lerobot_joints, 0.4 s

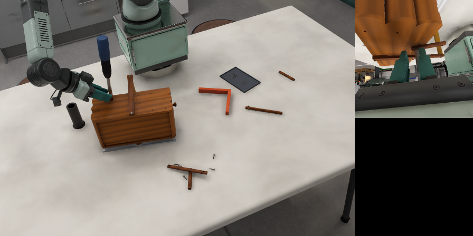R joints 76 58 41 93 -7 73 -134, 324 -281 187, -9 68 -73, -99 -13 0, 23. Camera 1240 -337 920, -67 22 -70, 39 92 -8
{"j1.pos": 76.5, "j2.pos": 58.4, "j3.pos": 41.4, "j4.pos": 93.1, "j5.pos": -7.4, "j6.pos": 72.6, "j7.pos": -133.6, "grip.pos": 24}

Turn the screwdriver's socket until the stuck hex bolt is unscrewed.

{"j1.pos": 81.8, "j2.pos": 55.7, "j3.pos": 41.4, "j4.pos": 100.1, "j5.pos": -0.8, "j6.pos": 62.3, "j7.pos": -127.8, "grip.pos": 23}
